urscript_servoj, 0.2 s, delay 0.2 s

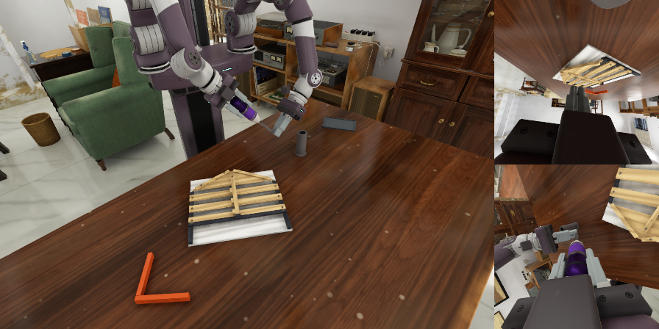R joints -5 24 27 97 66 46 -55, 457 -9 1040, 6 66 -75, 11 -75 -65, 35. L joints 13 38 45 78 70 50 18, 458 117 909, 12 -70 -70, 99 9 8, 2. Torso joints 782. Base. Camera 1147 -329 1423, -71 33 -63, 46 89 -5
servoj([-0.0825, 0.4266, 0.4724, 1.6940, 1.1468, 0.8004, -0.9529]) # right
rq_move(161) # right
servoj([0.2208, 0.6673, 0.7887, 1.3619, 1.2185, 0.8644, 0.3095]) # left
rq_move(250) # left
set_torso([0.782])
set_base([0.000, 0.000, 0.0000])

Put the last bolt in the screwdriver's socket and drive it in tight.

servoj([-0.0831, 0.4255, 0.4721, 1.6943, 1.1484, 0.8042, -0.9529]) # right
rq_move(255) # right
rq_move(218) # left
set_base([0.000, 0.000, 0.0001])
